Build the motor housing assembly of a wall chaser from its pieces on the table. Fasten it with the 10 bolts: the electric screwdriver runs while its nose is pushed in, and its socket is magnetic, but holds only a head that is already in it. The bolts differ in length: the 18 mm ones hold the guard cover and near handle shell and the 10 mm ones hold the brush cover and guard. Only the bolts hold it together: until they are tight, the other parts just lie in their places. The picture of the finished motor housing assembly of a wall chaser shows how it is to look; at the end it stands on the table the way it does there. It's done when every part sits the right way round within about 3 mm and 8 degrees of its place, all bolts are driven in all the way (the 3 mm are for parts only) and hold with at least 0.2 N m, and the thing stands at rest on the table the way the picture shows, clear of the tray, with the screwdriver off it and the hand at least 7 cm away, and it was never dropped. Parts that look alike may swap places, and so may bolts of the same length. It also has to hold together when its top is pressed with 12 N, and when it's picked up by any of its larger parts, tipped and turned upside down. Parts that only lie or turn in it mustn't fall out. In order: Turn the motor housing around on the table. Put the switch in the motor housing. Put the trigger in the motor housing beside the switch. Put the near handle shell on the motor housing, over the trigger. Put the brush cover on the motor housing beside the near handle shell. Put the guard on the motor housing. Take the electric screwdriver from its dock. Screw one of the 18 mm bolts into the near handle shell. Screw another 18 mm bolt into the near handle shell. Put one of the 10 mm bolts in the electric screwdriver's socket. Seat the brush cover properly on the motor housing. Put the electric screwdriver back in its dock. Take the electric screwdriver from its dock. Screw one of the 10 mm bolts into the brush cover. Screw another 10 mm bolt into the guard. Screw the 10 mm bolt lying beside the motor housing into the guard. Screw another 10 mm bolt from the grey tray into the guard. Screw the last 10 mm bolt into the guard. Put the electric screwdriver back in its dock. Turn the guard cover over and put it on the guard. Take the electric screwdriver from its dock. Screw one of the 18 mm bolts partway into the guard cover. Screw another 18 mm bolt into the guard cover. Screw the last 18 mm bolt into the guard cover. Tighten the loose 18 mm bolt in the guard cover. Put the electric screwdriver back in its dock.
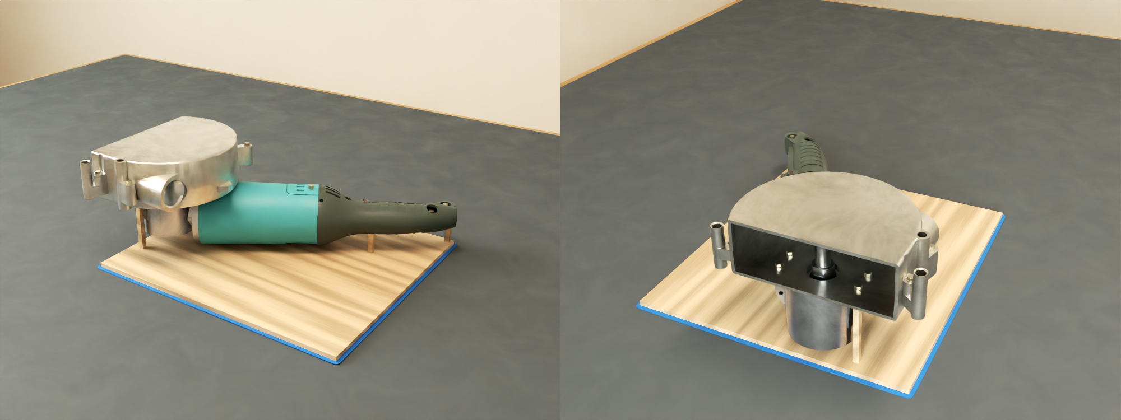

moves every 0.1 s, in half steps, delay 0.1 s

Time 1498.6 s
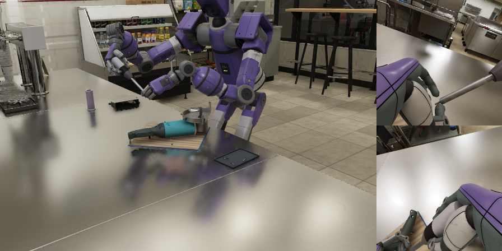C520 R425576644565563457425545452029t515524624i523567625m505568625r490543555e436583729 L450602629433563540550499586007t518469606i518437608m506457574r490460566e559610642

hold
Re491490512
Re481474530 Le502498495
Re475460543
Re475452543
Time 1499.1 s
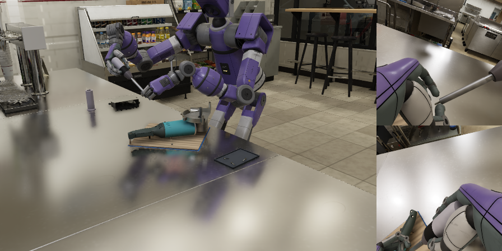C520 R425576644565563457425545452029t515524624i523567625m505568625r490543555e433578735 L449602629433563540550499586007t518469606i518437608m506457574r490460566e560609641

Re477450542
Re481450537
Re484450531
Re487448528
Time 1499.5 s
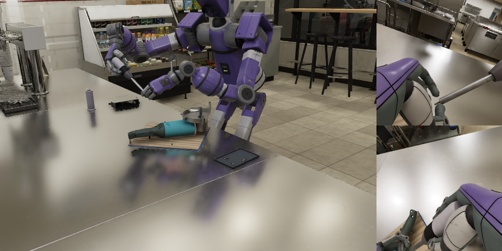C520 R425576644565563458425546452029t515524624i523567625m505568625r490543555e430570741 L450602629433563540550499586007t518469606i518437608m506457574r490460566e560609641

Re490452525
Re490452521
Re494454517
Re495454515
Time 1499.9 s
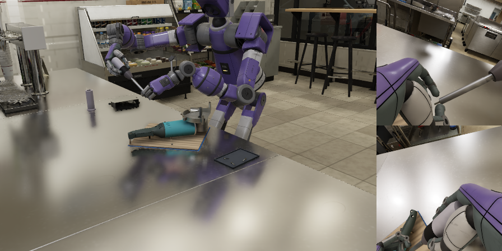C520 R425576644565563457425546452029t515524624i523567625m505568625r490543555e427557747 L450602629433563540550498586007t518469606i518437608m506457574r490460566e560609641

Re497454514
Re499458509
Re501460508
hold
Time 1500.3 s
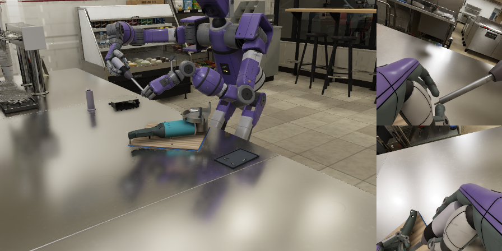C520 R425575644565563457425545452029t515524624i523567625m505568625r490543555e427547750 L449601629433563540550499586007t518469606i518437608m506457574r490460566e560609641

hold
hold
hold
hold
hold
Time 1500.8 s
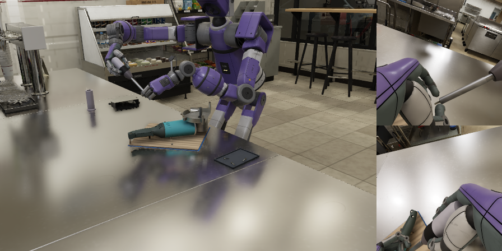C520 R425576644565563457425545452029t515524624i523567625m505568625r490543555e427547750 L450602629433563540550499586007t518469606i518437608m506457574r490460566e560609641

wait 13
Rt503528491
hold
hold
hold
hold
hold
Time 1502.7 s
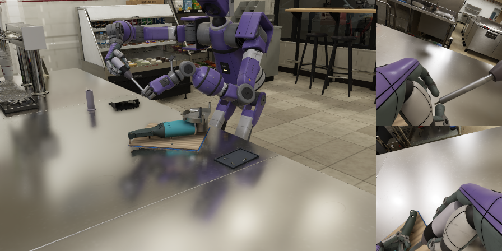C520 R425576644565563457425545452029t514524624i523567625m505568625r490543555e427547750 L450602629433563540550499586007t518469606i518437608m506457574r490460566e560609641

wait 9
R497496503 L504498499
R484484510 L519488489
R468474522 L542476474
R448478538 L565474457
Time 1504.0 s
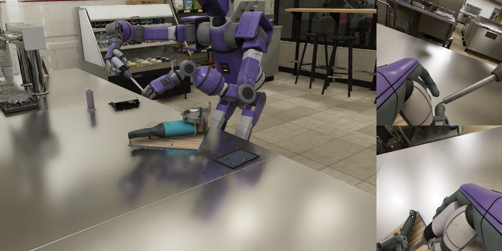C520 R423575645565563457425546452029t514524624i523567625m505568625r490543555e427547750 L451601628433563540550499587007t518469606i518437608m506457574r490460566e561609640

R430490553e501494527 L581480443
R427496557 L587490436e579490467
R431494555m501485494 L587494436
R443492547 L573494443
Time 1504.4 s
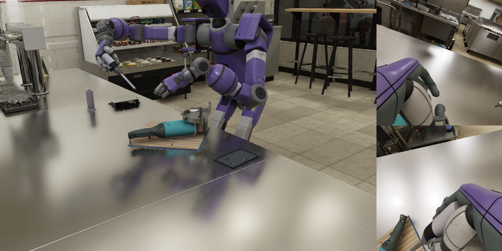C520 R408571656565562457425545452029t514524624i523567625m505568625r490543555e427545756 L470596615433563540550499587007t518469606i518437608m506457574r490460566e579606633

R456502537m500485494 L553504457
R475498520 L527500475
Rt504529491
hold
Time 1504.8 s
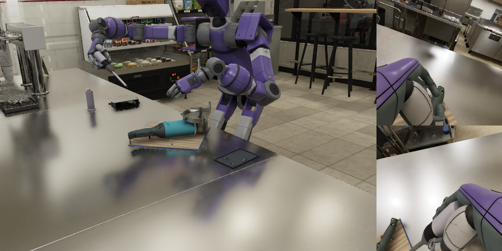C520 R400571662565562457425545452029t514524624i523567625m506568625r490543555e427545757 L479596608433563540550499586007t518469606i518437608m506457574r490460566e586604631

hold
hold
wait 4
Rt505529490
hold
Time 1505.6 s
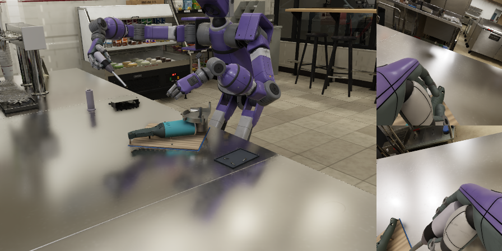C520 R400572662565563457425545452029t514524624i523567625m506568625r490543555e427545757 L479596608433563540550499586007t518469606i518437608m506457574r490460566e586604631

hold
hold
hold
Rt503529491
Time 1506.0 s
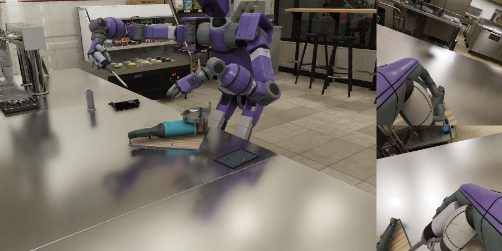C520 R400572662565563457425545452029t515524624i523567625m506568625r490543555e427545757 L479596608433563540550499586007t518469606i518437608m506457574r490460566e586604631

hold
hold
hold
hold
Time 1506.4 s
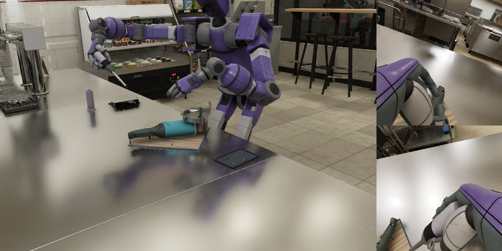C520 R400572662565563457425545452029t515524624i523567625m506568625r490543555e427545757 L479596608433563540550499586007t518469606i518437608m506457574r490460566e586604631

hold
hold
hold
hold
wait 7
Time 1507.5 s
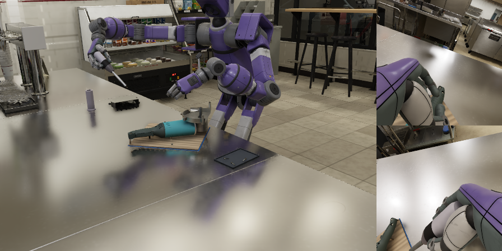C520 R400572662565563457425545452029t515524625i523567625m506568625r490543555e427545757 L479596608433563540550499586007t518469606i518437608m506457574r490460566e586604631

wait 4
R502496499 L502500499
R508490497501498502500 L508498493499500496500
R520484491499494504500 L514494486495502493500
R546486475498486511500 L522490484493502492500
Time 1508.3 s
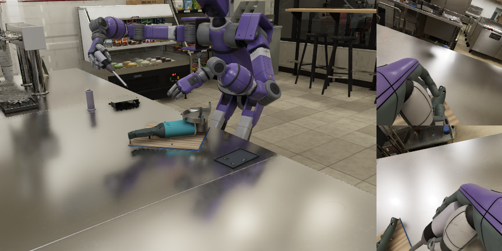C520 R401570662565563458425545451029t515524625i523567625m506568625r490543555e427545757 L480596607434564539550499586007t518469606i518437608m506457574r490460566e586604631

R568492460498478518500 L527490481492502490500
R584496450497472522500 L532484476491502486500
R591498445497470522500 L535482472489504483500
R593500447497470522500 L538484471489504483500
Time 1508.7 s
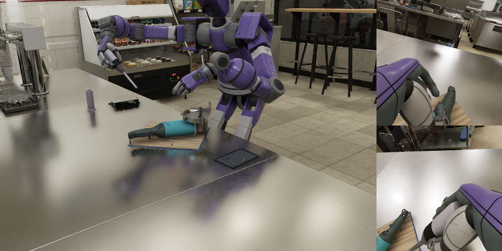C520 R419570652561573470430532436029t515523625i523567625m506568625r490543555e427545753 L488593601442574536552500585007t518469606i518437608m506457574r490460566e590598625

R596500448496470523500e498492465 L540484470487504483500
R596496448496470523500t503529490 L540484468487504483500
R595492444496470525500 L541484468487504481500
R596494443498470524500 L541484468487504481500
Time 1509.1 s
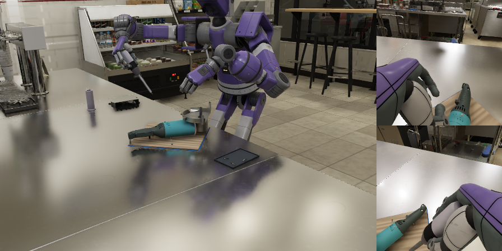C520 R440570641553583481442518420029t515524624i523567625m506568625r490543555e427543743 L497590594454584530555501584007t518469606i518437608m506457574r490460566e594590621

R597496445497470522500e506482434 L541482468487504483500
R598500449496470523500 L542484470489502483500
R595500450496470523500 L540484470489502483500
R597498450497470522500 L538482469487504483500
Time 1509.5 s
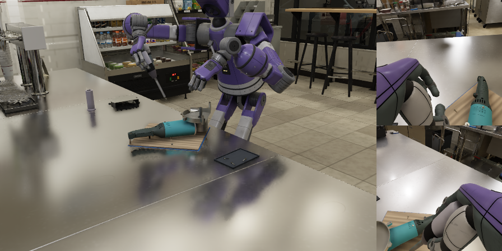C520 R458570631542590489457509410029t515524624i523567625m506568625r490543555e428541732 L506587588464590524556501583007t518469606i518437608m506457574r490460566e597586618

R600498446498470524500e528478415 L535482468487504483500
R601492444496470525500 L537482467487504483500
R601490444496470523500 L539482467487504481500
R598498449497470522500e550476416 L542488470487504481500
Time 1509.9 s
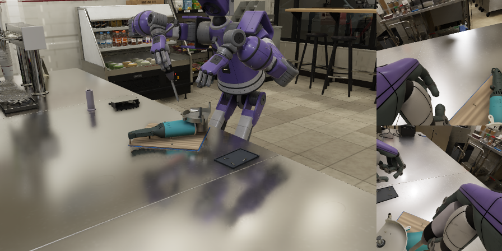C520 R480570619527596495478501402029t515524624i523567625m506568625r490543555e434537713 L514584580477596516559501581007t518469606i518437608m506457574r490460566e599578616

R598496449496470525500 L542484470487502483500e513480489
R602494448496470525500e566474418 L543486472487502483500
R594504453497472522500 L540488475489504483500e510486492
R568520464495480515500e549494452 L533484475489504487500
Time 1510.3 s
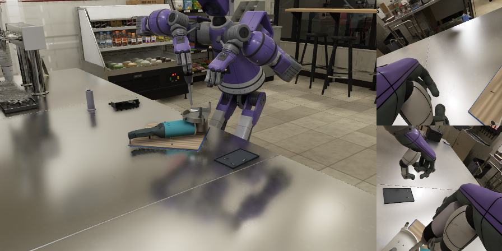C520 R503569606508600497504497400029t515524624i523567625m506568625r490543555e451531691 L525580573491599506561501579007t518469606i518437608m506457574r490460566e603571614

R538558482499488509500 L527496481491502488500e507494495
R512540491 L520486484492502490500
R500526500 L513492489495502493500
R499520503 L509502495
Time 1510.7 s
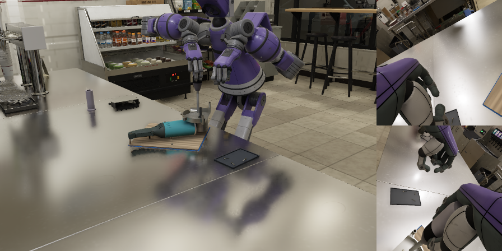C520 R508579604504600497509497400029t515524624i523567625m506568625r490543555e454533687 L530579569498600501563500578007t518469606i518437608m506457574r490460566e604570614

R498506501
R500502500
R498502501
hold
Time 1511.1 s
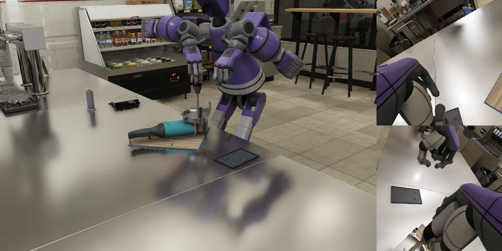C520 R508581604504600497509497400029t515524624i523567625m506568625r490543555e454535687 L531579569499600501563500578007t518469606i518437608m506457574r490460566e604570614

hold
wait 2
Ri498484495
hold
hold
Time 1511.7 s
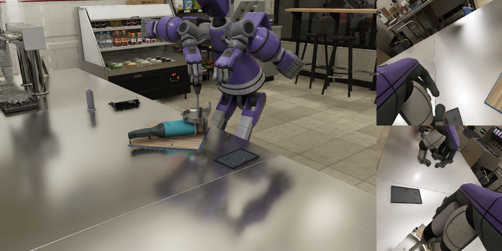C520 R508581604504600497509497400029t515524624i524567625m506568625r490543555e454535687 L531579569499600501563500578007t518469606i518437608m506457574r490460566e604570614

hold
hold
hold
hold
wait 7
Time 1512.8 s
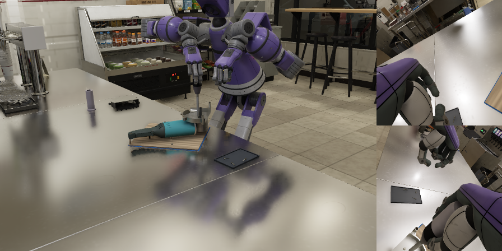C520 R508581604504600497509496400029t515524624i524567625m506568625r490543555e454535687 L531579569499600501563500578007t518469606i518437608m506457574r490460566e604570614

hold
hold
hold
hold
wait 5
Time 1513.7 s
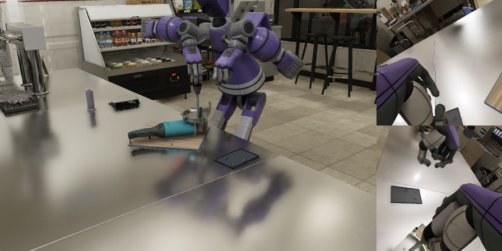C520 R508581604504600497509496400029t515524624i524567625m506568625r490543555e454535687 L531579569499600501563500578007t518469606i518437608m506457574r490460566e604570614

hold
hold
hold
hold
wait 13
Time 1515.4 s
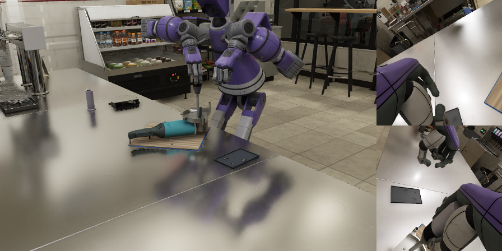C520 R508581604504600497509496400029t515524624i524567625m506568625r490543555e454535687 L531579569499600501563500578007t518469606i518437608m506457574r490460566e604570614

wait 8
R498500501
R496502501
R495504504
R497502503
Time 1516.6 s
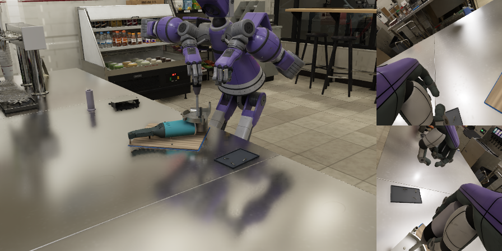C520 R507582604504600497509497400029t515524624i524567625m506568625r490543555e453535688 L531579569499600501563500578007t518469606i518437608m506457574r490460566e604570614

hold
R500500500t502529490
hold
R500498500
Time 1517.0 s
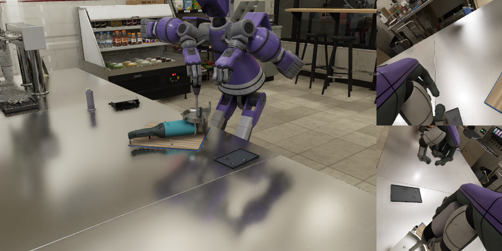C520 R507582604504600497509497400029t515524624i524567625m506568625r490543555e453536688 L531579569499600501563500578007t518469606i518437608m506457574r490460566e604570614

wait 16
R498500501
R500502500
R500502500
R502502499
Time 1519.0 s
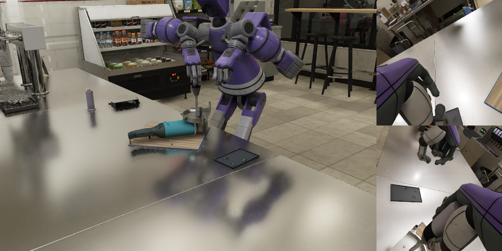C520 R507583604504600497509496400029t515524624i524567625m506568625r490543555e453536688 L531579569499600501563500578007t518469606i518437608m506457574r490460566e604570614

R500502500
R500498500
hold
hold
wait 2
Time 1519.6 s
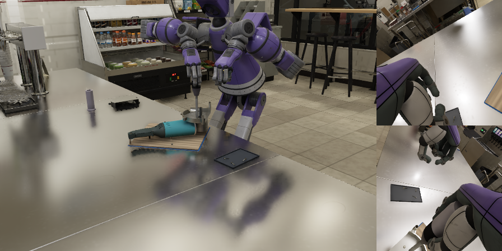C520 R507583604504600497509497400029t515524624i524567625m506568625r490543555e453536688 L531579569499600501563500578007t518469606i518437608m506457574r490460566e604570614

hold
hold
hold
Rt503529491
hold
hold
hold
Rt503529490
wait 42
R499498503
hold
hold
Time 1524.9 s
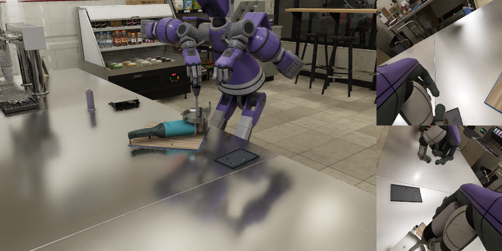C520 R507583605504600497509496400029t515524624i524567625m506568625r490543555e453536688 L531579569499600501563500578007t518469606i518437608m506457574r490460566e604570614

R499498503
hold
R498498501
R499500498
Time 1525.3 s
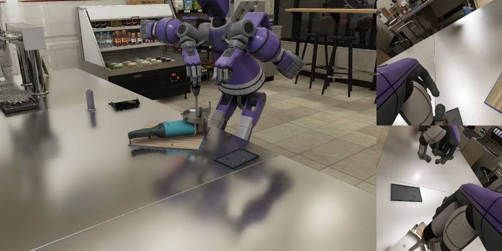C520 R506583605504600497509496400029t515524624i524567625m506568625r490543555e452536688 L531579569499600501563500578007t518469606i518437608m506457574r490460566e604570614

R499500496
R501500497
R504498499
R504498499
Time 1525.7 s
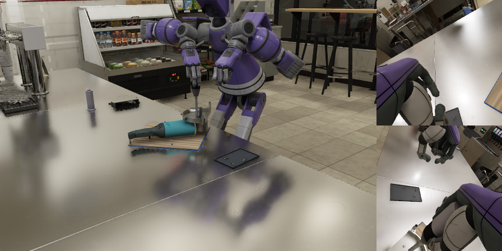C520 R506584604504600497509497400029t515524624i524567625m506568625r490543555e453537688 L531579569499600501563500578007t518469606i518437608m506457574r490460566e604570614

R504498501
R503500503
R501500504
R498498505
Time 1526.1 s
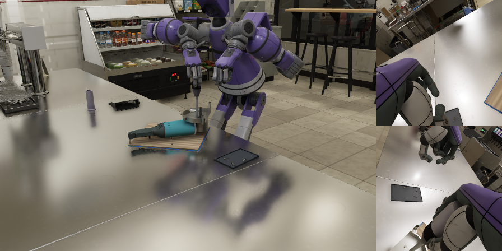C520 R507584604504600497509497400029t515524624i524567625m506568625r490543555e453537688 L531579569499600501563500578007t518469606i518437608m506457574r490460566e604570614

R497498503
R496498501
hold
R501498497
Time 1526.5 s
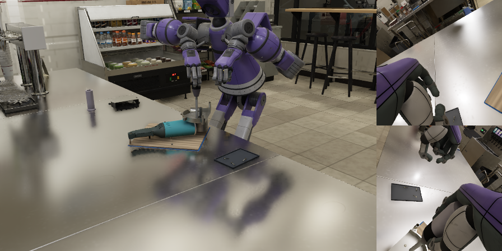C520 R506584605504600497509496400029t515524624i524567625m506568625r490543555e452537688 L531579569499600501563500578007t518469606i518437608m506457574r490460566e604570614

R501500497
hold
hold
hold
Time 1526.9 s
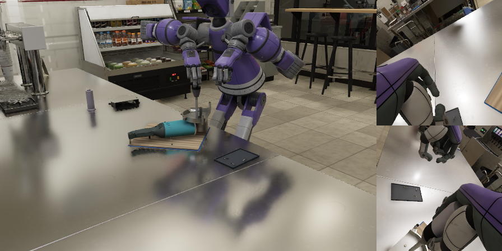C520 R507584605504600497509497400029t515524624i524567625m506568625r490543555e453537688 L531579569499600501563500578007t518469606i518437608m506457574r490460566e604570614

hold
hold
hold
Re517658483
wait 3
